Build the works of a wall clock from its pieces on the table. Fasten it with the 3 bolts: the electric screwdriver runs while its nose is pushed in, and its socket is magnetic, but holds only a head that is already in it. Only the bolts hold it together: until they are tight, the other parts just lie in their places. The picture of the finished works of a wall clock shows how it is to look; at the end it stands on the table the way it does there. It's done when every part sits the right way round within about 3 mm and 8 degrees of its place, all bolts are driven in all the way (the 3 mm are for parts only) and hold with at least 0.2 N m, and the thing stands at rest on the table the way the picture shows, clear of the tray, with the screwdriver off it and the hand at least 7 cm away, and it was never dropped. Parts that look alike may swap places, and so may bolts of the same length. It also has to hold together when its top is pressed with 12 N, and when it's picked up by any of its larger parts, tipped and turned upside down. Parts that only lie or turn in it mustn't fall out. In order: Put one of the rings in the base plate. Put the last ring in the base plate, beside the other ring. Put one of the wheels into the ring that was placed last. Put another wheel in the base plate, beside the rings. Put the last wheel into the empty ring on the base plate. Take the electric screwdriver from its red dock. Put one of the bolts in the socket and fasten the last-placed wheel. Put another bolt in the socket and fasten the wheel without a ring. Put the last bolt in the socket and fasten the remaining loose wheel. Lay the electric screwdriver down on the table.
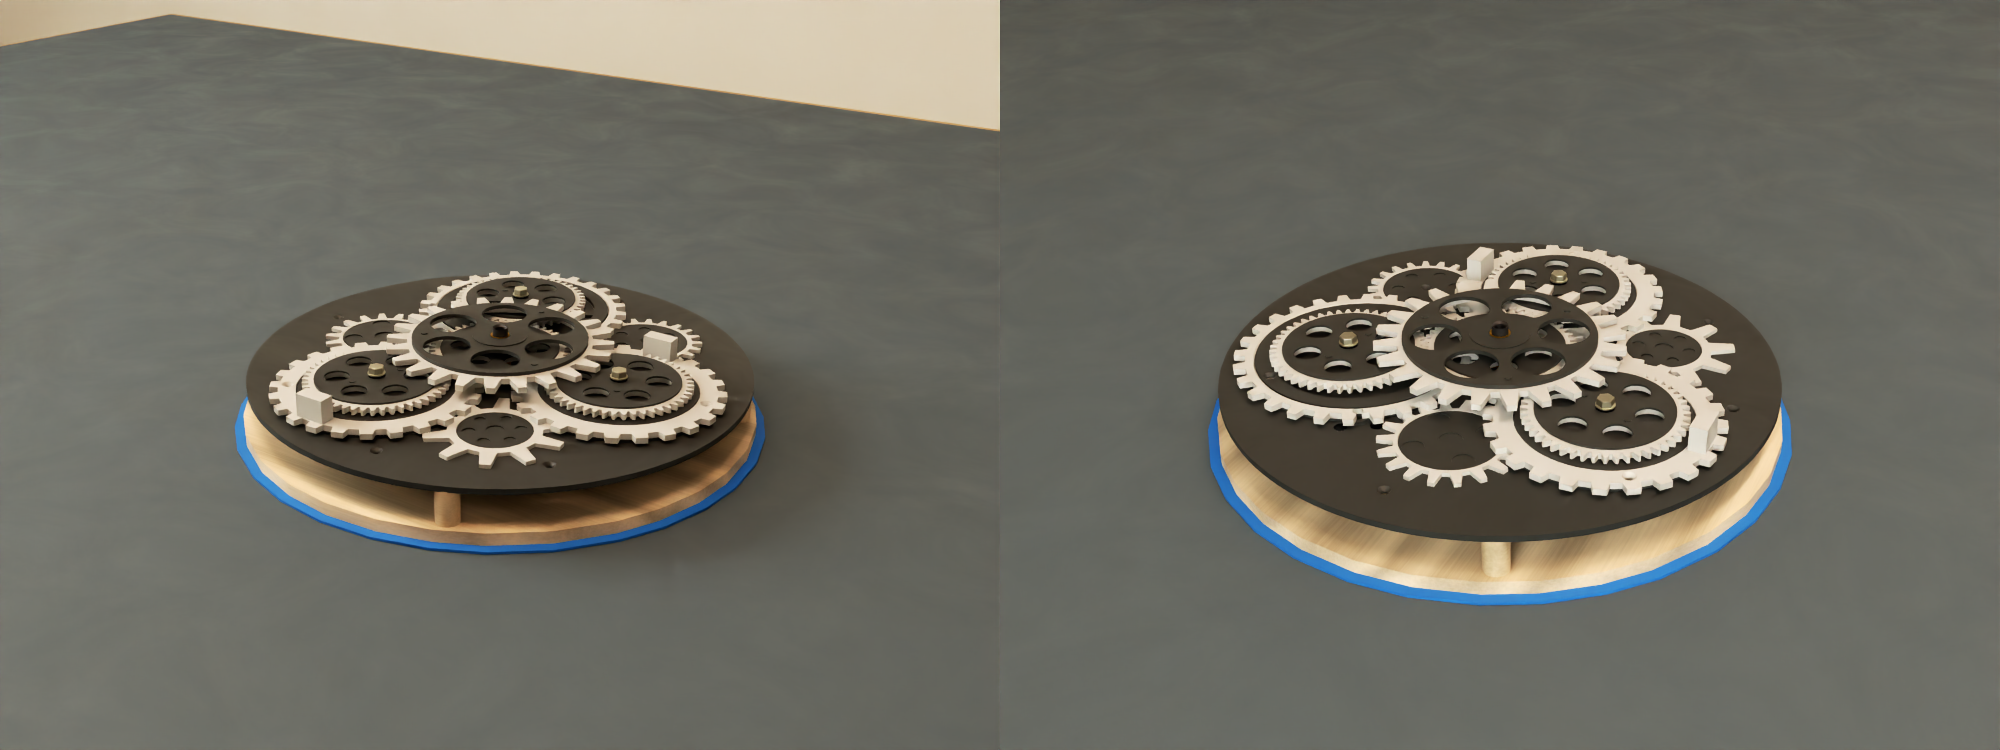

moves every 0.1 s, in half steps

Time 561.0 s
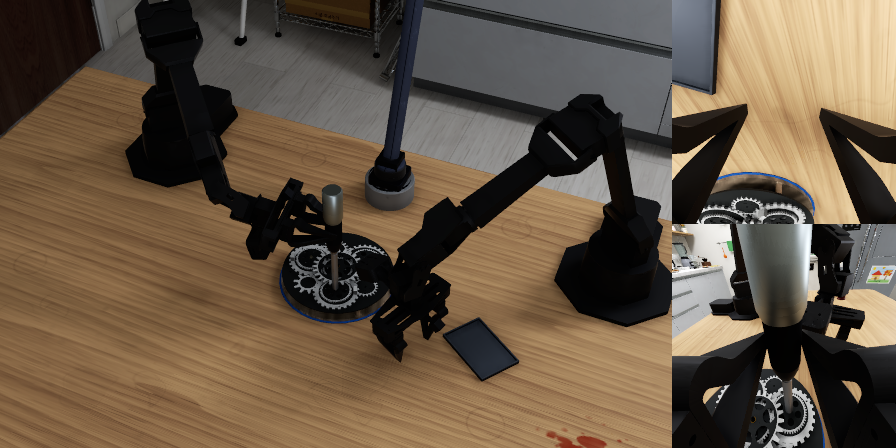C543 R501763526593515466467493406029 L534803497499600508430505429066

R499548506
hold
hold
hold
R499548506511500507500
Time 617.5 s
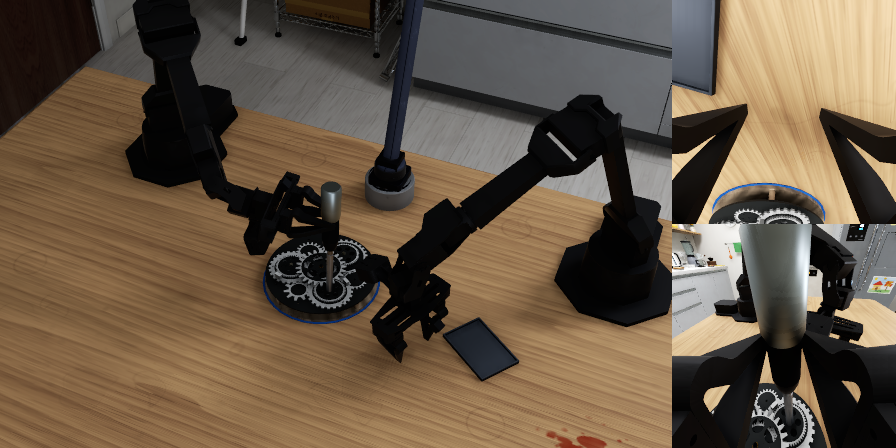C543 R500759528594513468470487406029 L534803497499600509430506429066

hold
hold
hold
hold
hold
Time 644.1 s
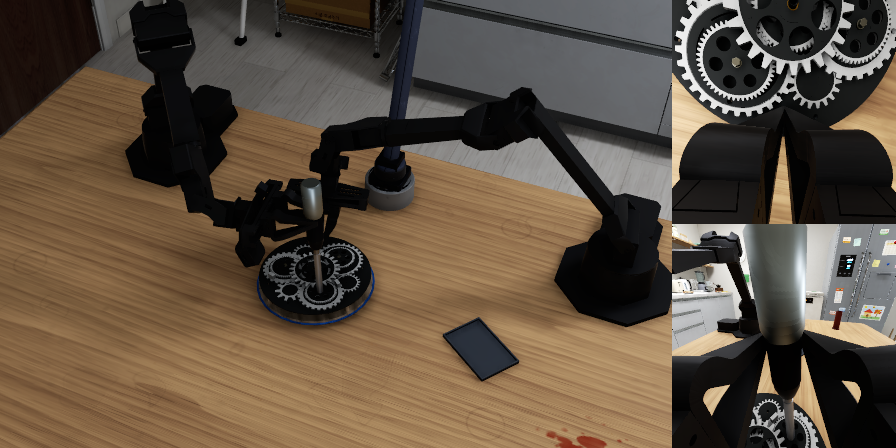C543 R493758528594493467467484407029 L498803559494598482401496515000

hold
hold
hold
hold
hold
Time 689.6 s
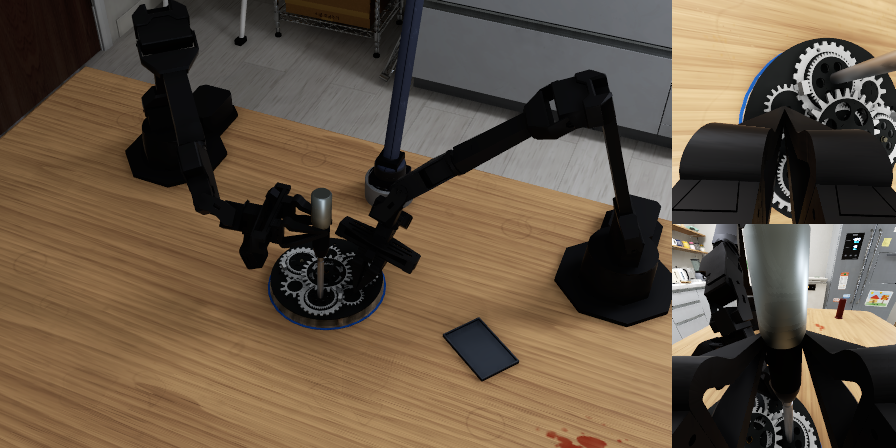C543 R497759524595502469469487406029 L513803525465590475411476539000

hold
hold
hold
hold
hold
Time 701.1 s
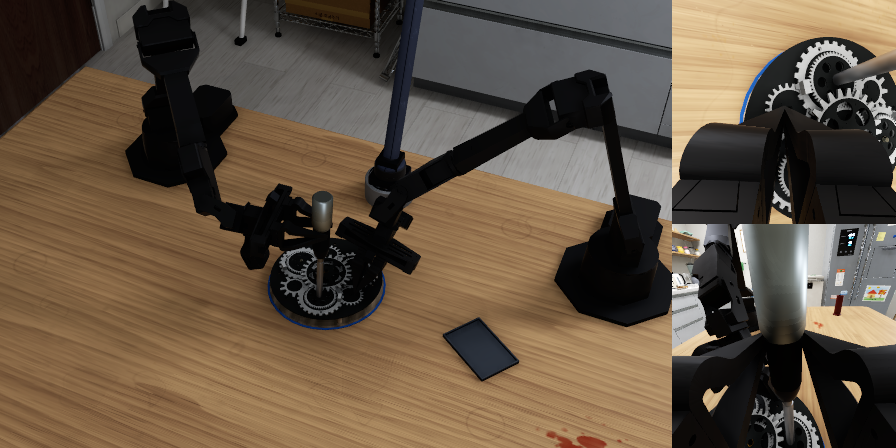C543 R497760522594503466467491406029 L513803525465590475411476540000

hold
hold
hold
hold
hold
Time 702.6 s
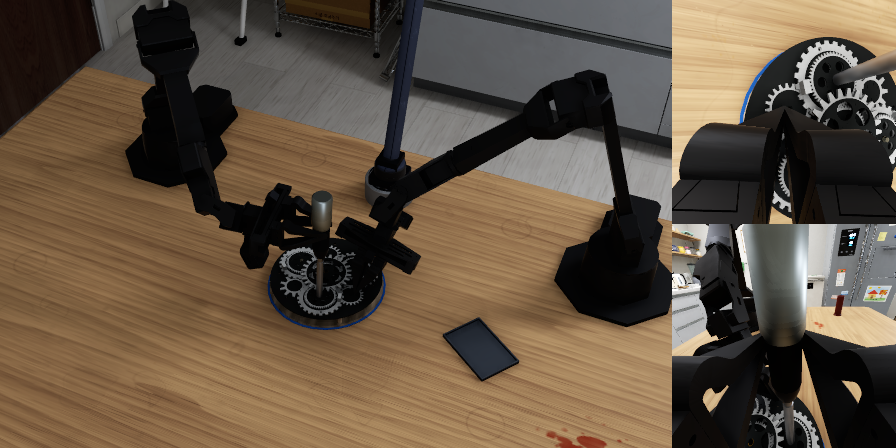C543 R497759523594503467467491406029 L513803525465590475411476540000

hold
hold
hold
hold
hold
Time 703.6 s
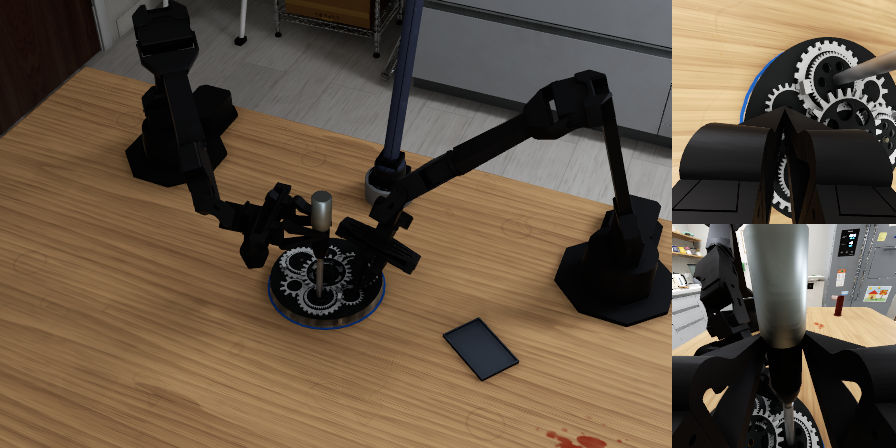C543 R497759523594502467467491406029 L513803525465590475411476540000

hold
hold
hold
hold
hold
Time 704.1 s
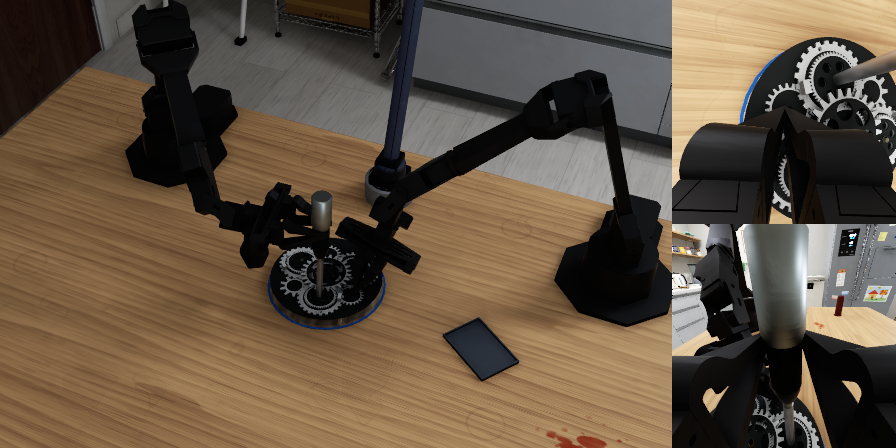C543 R497759523594503467467491406029 L513803525465590475411476540000

hold
hold
hold
hold
hold
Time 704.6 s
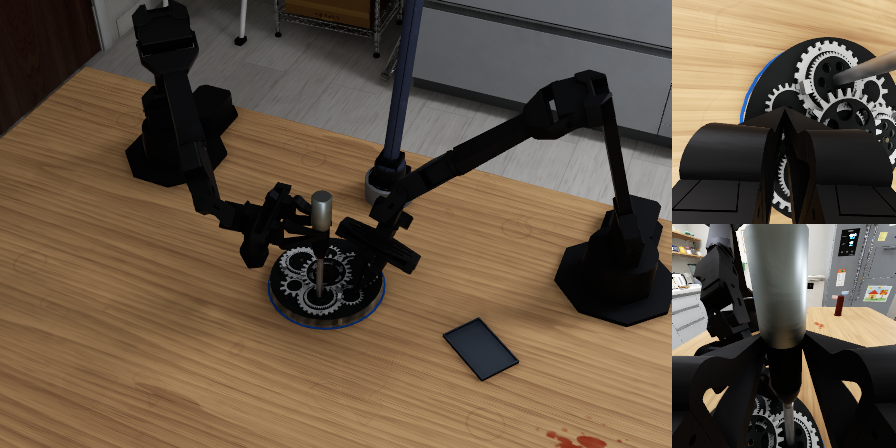C543 R497759523594503467468491406029 L513803525465590475411476540000

hold
hold
R499392508478500485500
hold
hold
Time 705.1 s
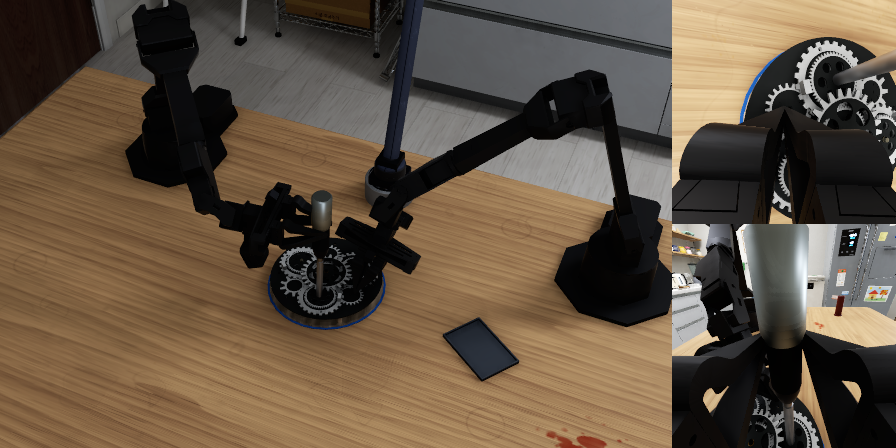C543 R497759523594503467468491406029 L513803525465590475411476540000

hold
hold
hold
hold
hold
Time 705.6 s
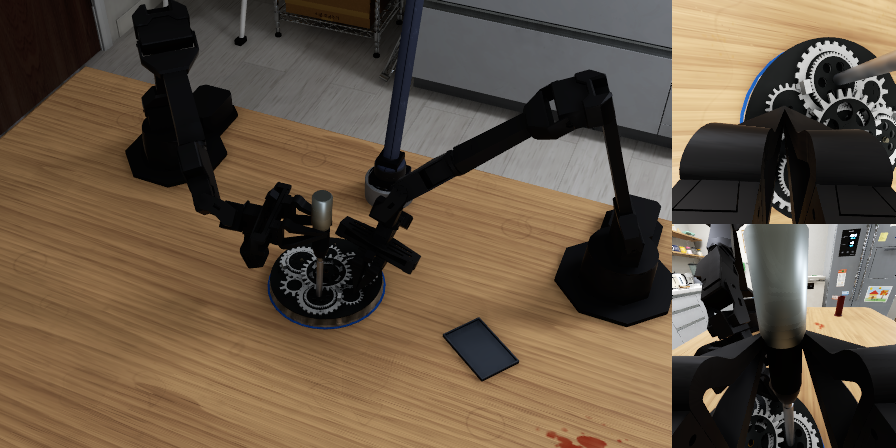C543 R497759523595503467468491406029 L513803526465590475411476540000

hold
hold
hold
R499400506479502486500
R497426502486502488500
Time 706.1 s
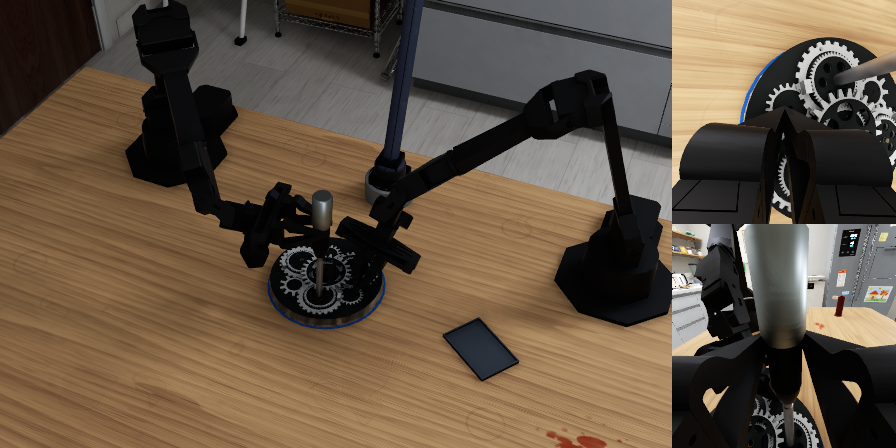C543 R497759523595503467468491406029 L513803526465590475411476540000

R497454500491502492500
R496468501495502494500
R494480499496502495500
R494490499500502497500
R494498499
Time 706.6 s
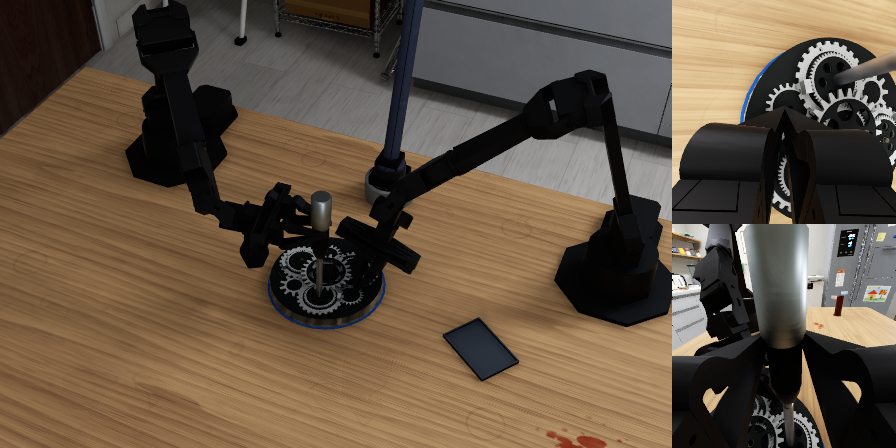C543 R497759523594502467467492406029 L513803526465590475411476540000

R489502499499502496500
R481504502497502490500
R474502506494500487500
R467502506493500482500
R462500507494502479500
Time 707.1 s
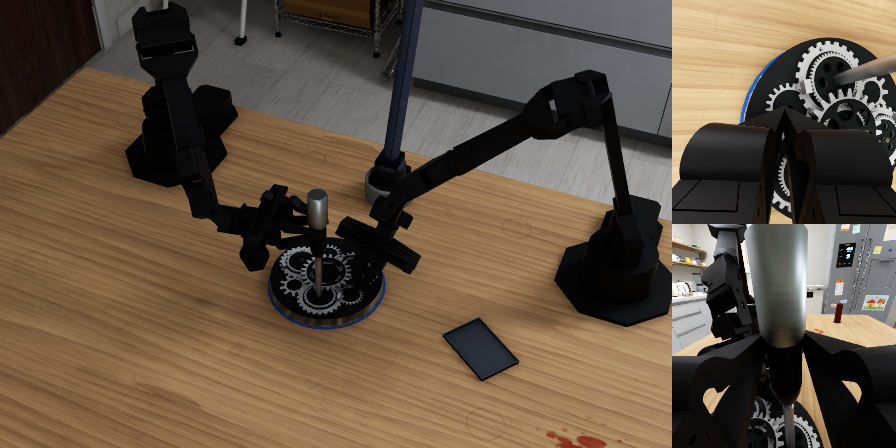C543 R495759524594494467467490406029 L513803526465590475411476540000

R458500505494502479500
R454502503497504480500
R456502502496502483500
hold
R463502496503502490500
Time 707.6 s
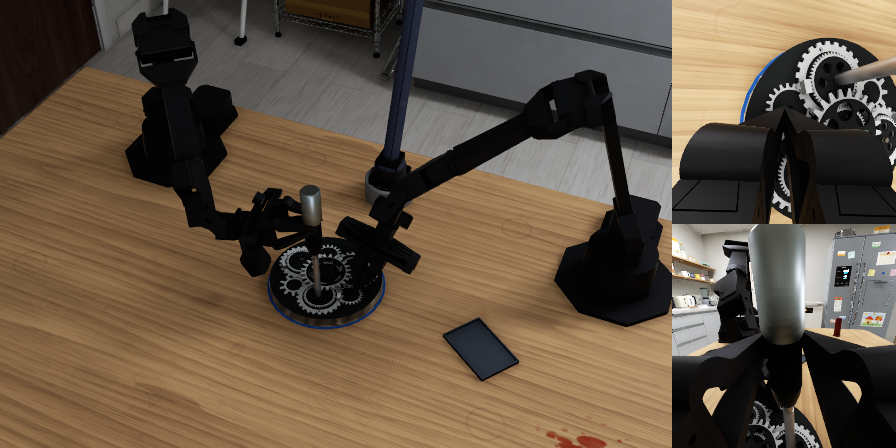C543 R492759525593484468466488407029 L513803526465590475411476540000

hold
R467504493
hold
hold
hold
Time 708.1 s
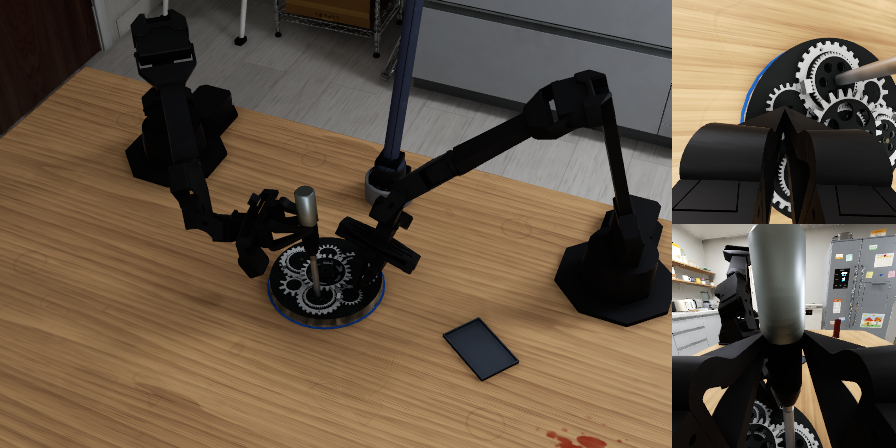C543 R491759525593481468465489407029 L513803526465590475411476540000

R479502496504502499500
hold
hold
hold
hold
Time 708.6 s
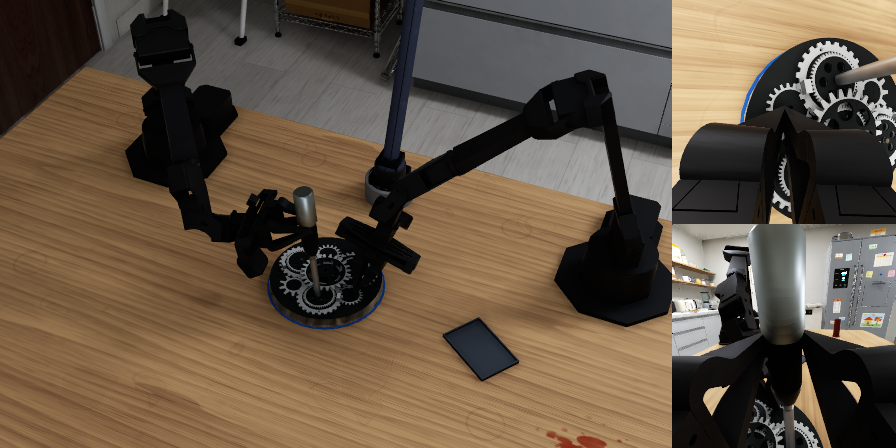C543 R490759525593482467465489407029 L513803526465590475411476540000

hold
hold
hold
hold
hold
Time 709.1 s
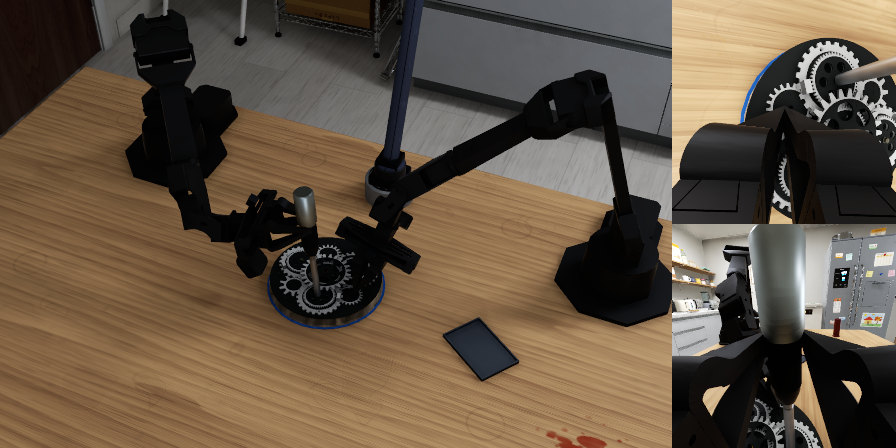C543 R490759525593482467465490407029 L513803526465590475411476540000

hold
hold
hold
hold
hold
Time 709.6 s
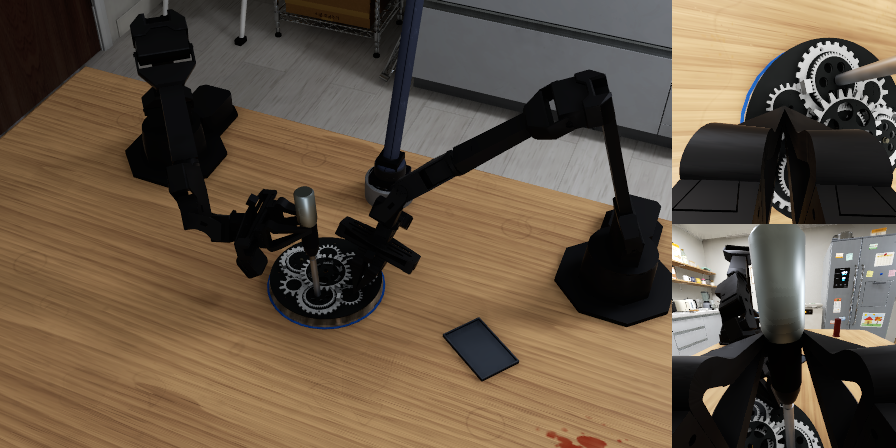C543 R490759525593482468465489407029 L513803526465590475411476540000

hold
hold
hold
hold
hold
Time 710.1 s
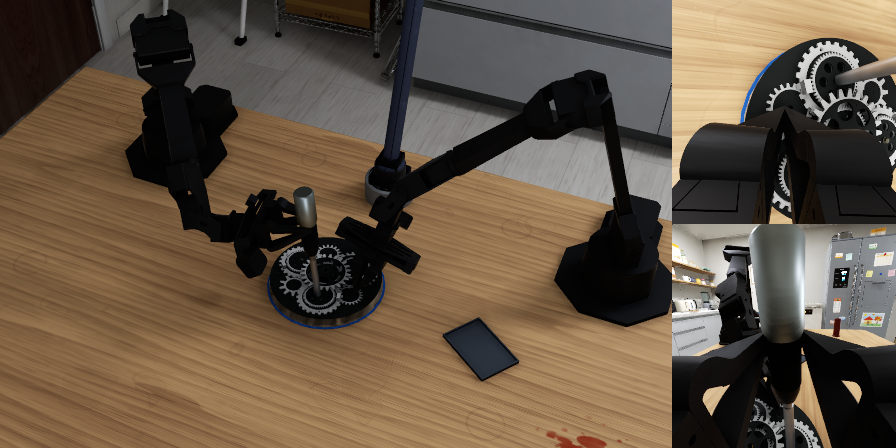C543 R490759525593482467465490407029 L513803526465590475411476540000

hold
hold
hold
hold
hold
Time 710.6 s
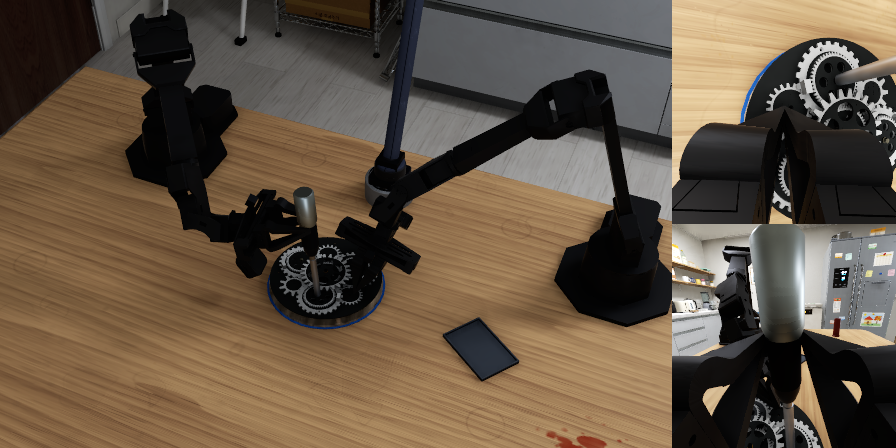C543 R490759525593482467465490407029 L513803526465590475411476540000

hold
hold
hold
hold
hold
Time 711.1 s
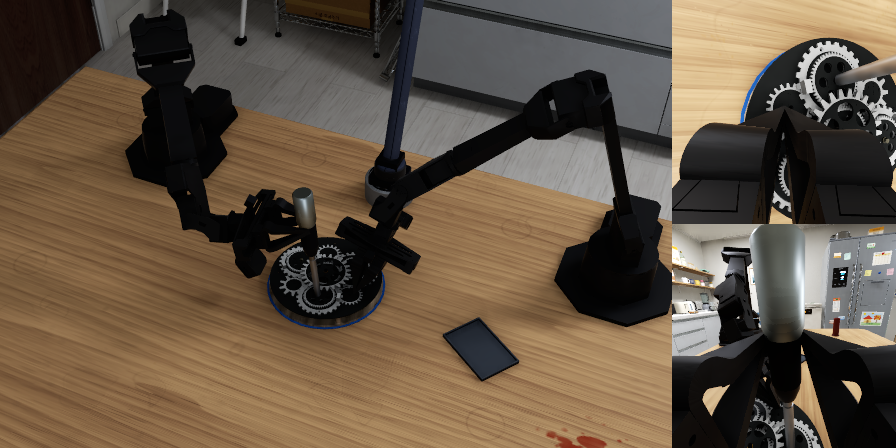C543 R489759525593482467465491407029 L513803526465590475411476540000

hold
hold
hold
hold
hold
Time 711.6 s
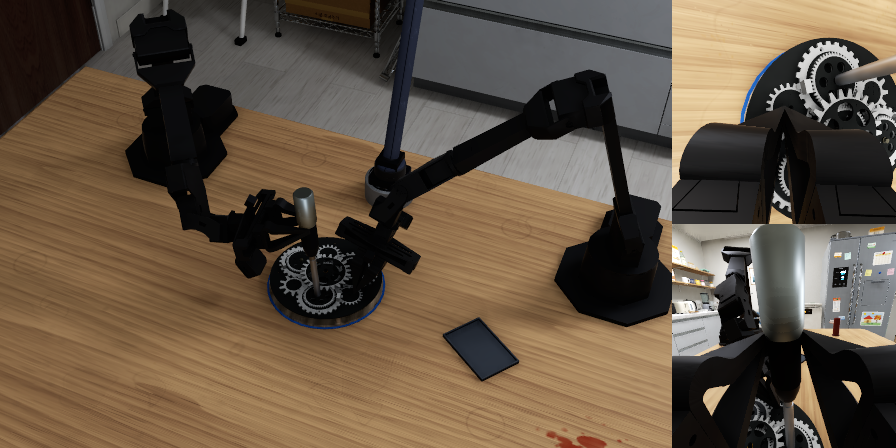C543 R489759525593482467465491407029 L513803526465590475411476540000

hold
hold
hold
R495490497500502500500
R499478496498502501500
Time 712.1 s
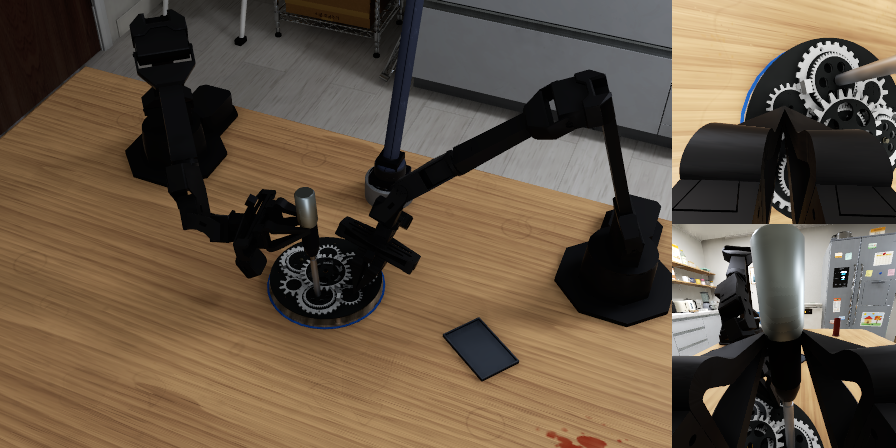C543 R490759525593482467465490407029 L513803526465590475411476540000

R505466493497500502500
R512456496495500507500
R515452496495500507500
R519454495495500509500
R521454494495500509500
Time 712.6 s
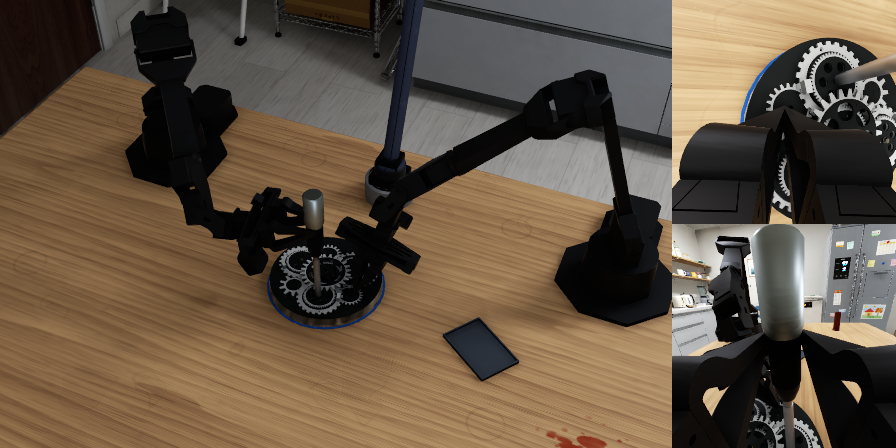C543 R492759524593488466465492406029 L513803526465590475411476540000

R527454496493500511500
R527452499492498509500
R522452498492500506500
R522460498491498505500
R520472499493498503500
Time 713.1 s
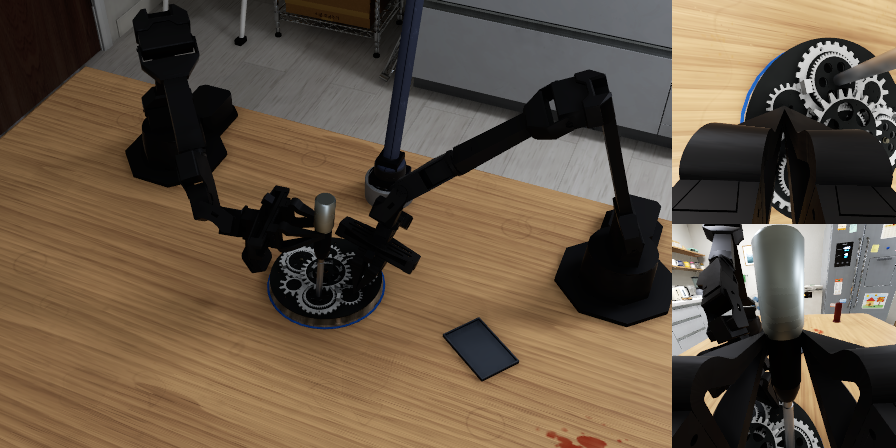C543 R496759522594496466466493406029 L513803526465590475411476540000

R517492502494498505500
R515512503497498505500
R514524504499498506500
R512532506501498507500
R512538506501498507500
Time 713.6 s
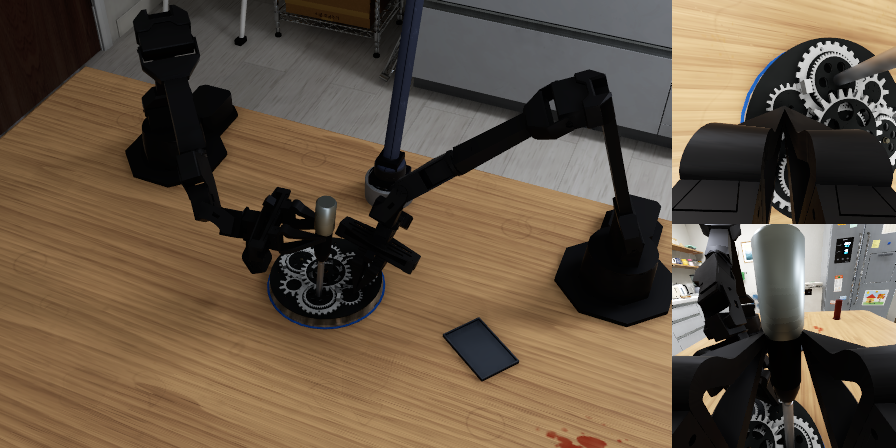C543 R496760522594497466466494406029 L513803526465590475411477540000

R512544506502498509500
R513550507503498510500
R512558508
R513562510504498512500
R514564512
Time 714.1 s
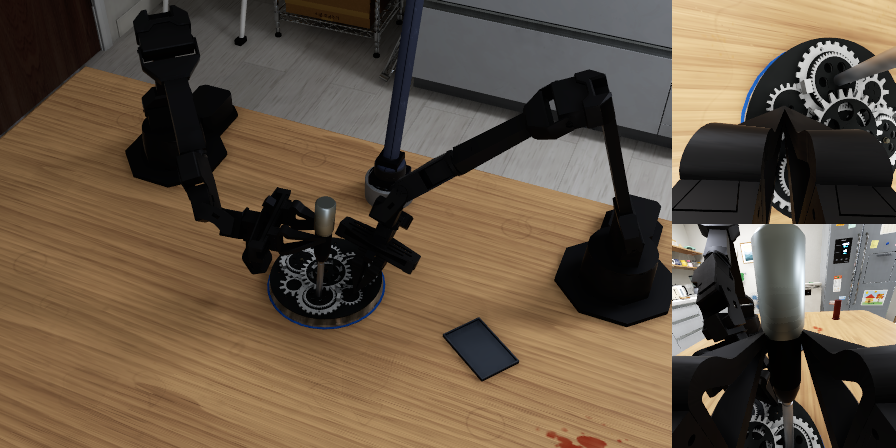C543 R496760521594497465465494406029 L513803526465590475411477540000

hold
hold
hold
hold
hold
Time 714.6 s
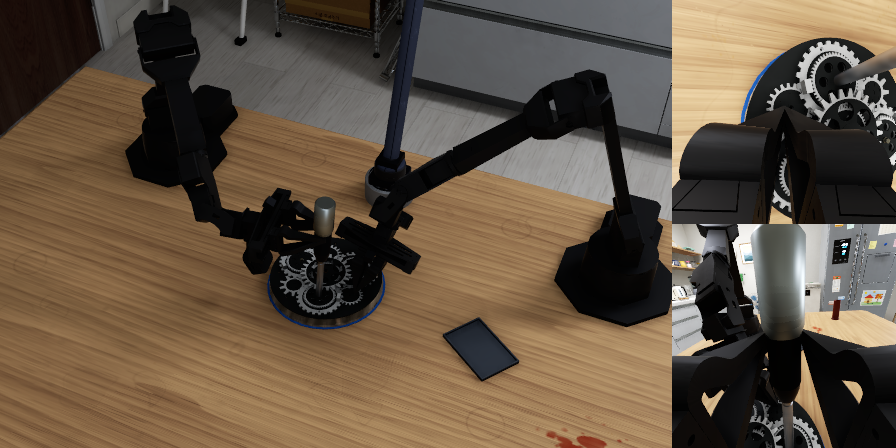C543 R496760521594496465465495407029 L513803526465590475411477540000

hold
hold
hold
hold
hold
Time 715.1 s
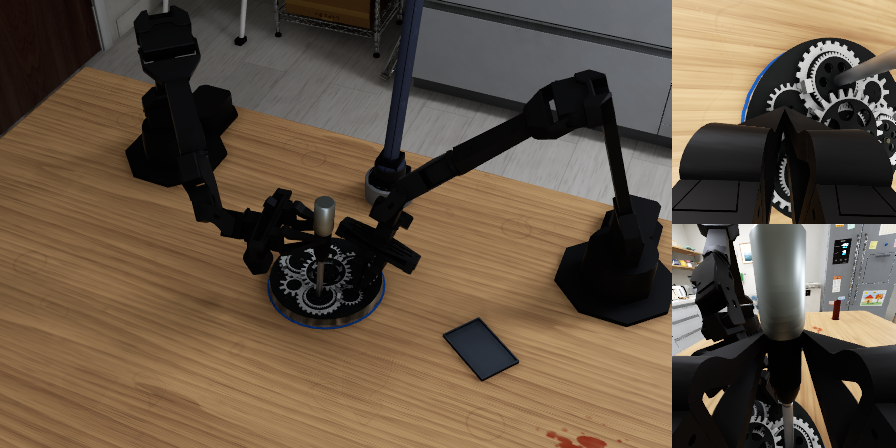C543 R496761521594496465465494407029 L513803526465590475411477540000

hold
hold
hold
hold
hold
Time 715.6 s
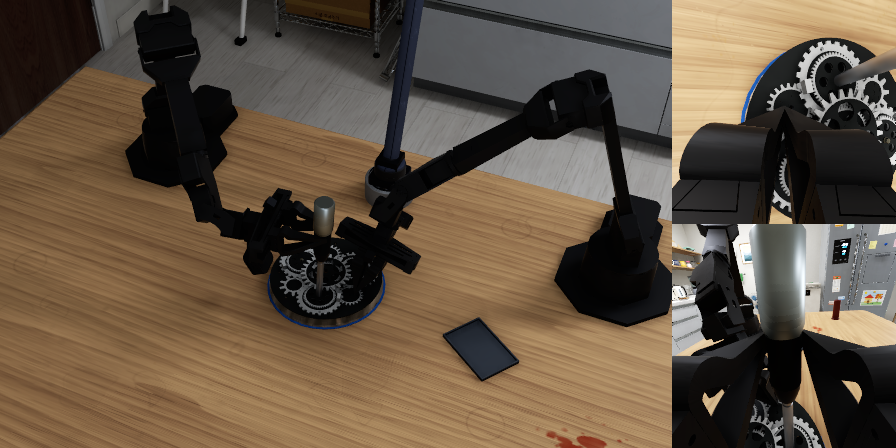C543 R496761521594496465465495407029 L513803525465590475411477540000

hold
hold
hold
hold
hold
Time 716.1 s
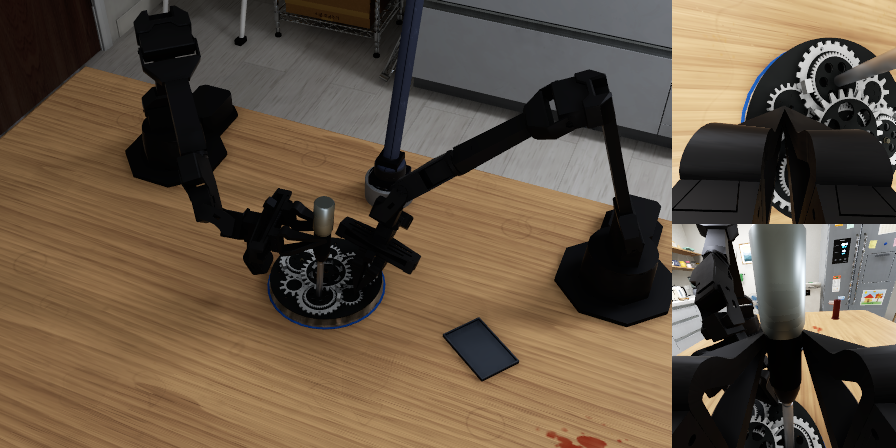C543 R496761521593496465465495407029 L513803525465590475411477540000

hold
hold
hold
hold
hold
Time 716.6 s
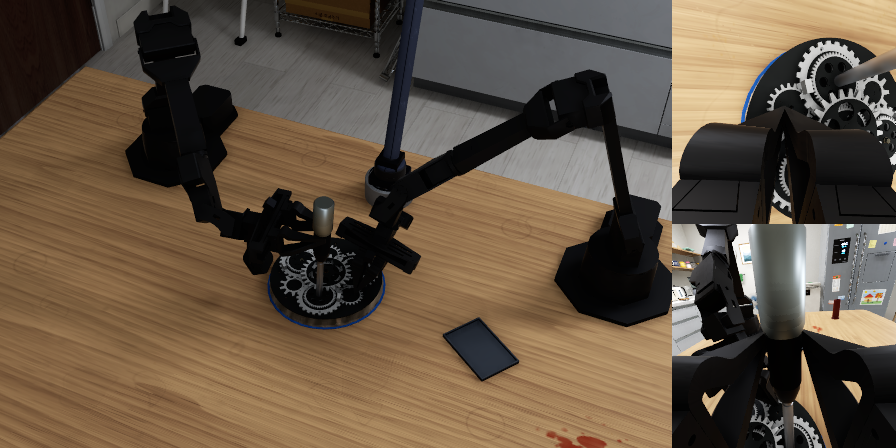C543 R496761521593496465464495407029 L513803525465590475411477540000

hold
hold
hold
hold
hold
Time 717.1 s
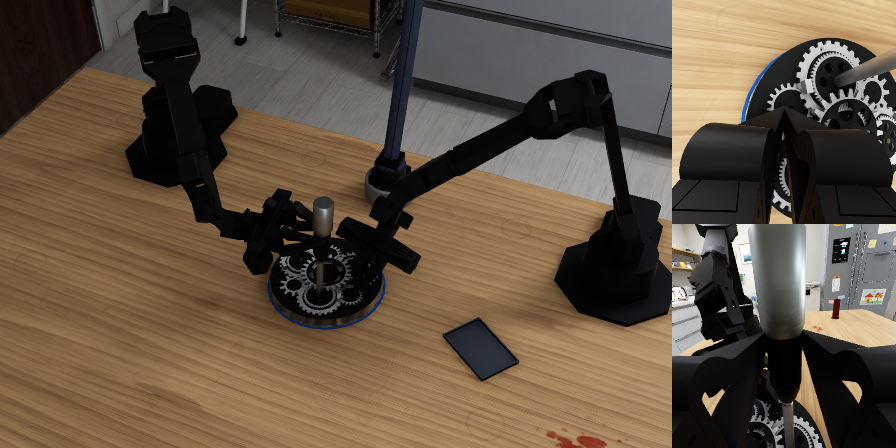C543 R496761521593497465464496407029 L513803525465590475411477540000

hold
hold
hold
hold
hold
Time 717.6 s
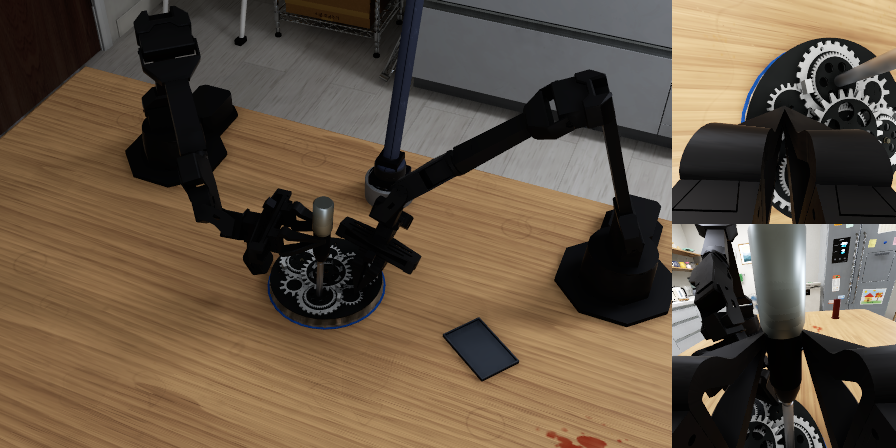C543 R496761521593497465464496407029 L513803525465590475411477540000

hold
hold
hold
hold
hold
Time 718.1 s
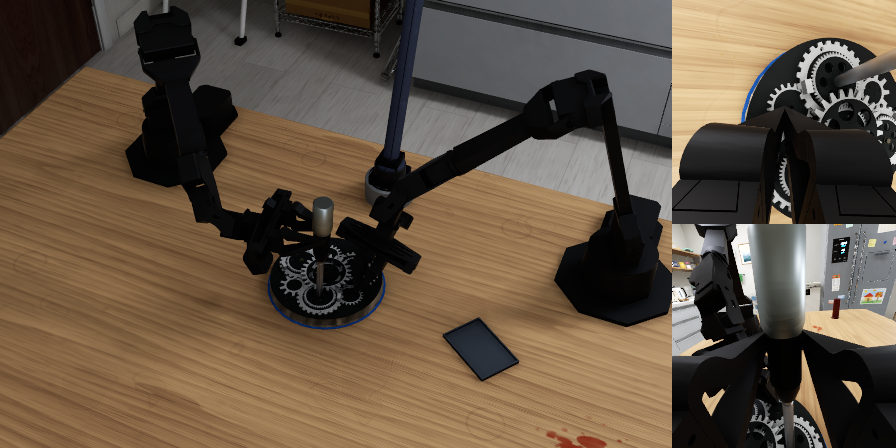C543 R496761521593497464464496407029 L513803525465590475411477540000

hold
hold
hold
hold
hold
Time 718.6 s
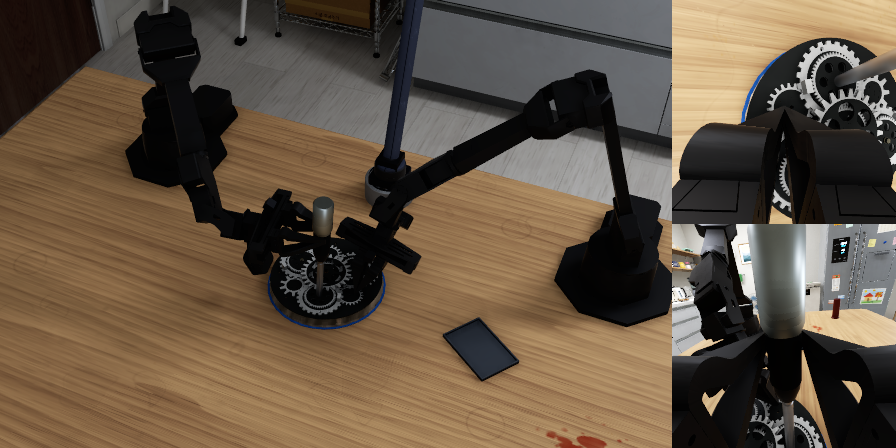C543 R496761521593497464464496407029 L513803525465590475411477540000

hold
hold
hold
hold
hold
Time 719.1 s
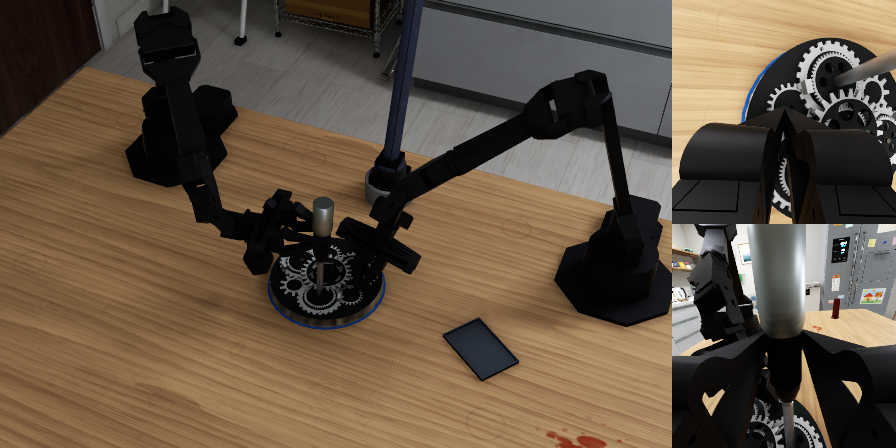C543 R496761521593497464464496407029 L513803525465590475411477540000

hold
hold
hold
hold
hold
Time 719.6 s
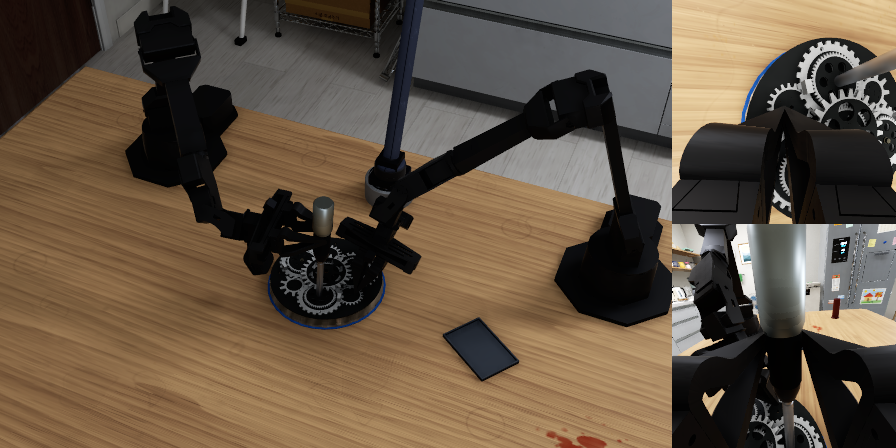C543 R496761521593497464464496407029 L513803525465590475411477540000

hold
hold
hold
hold
hold
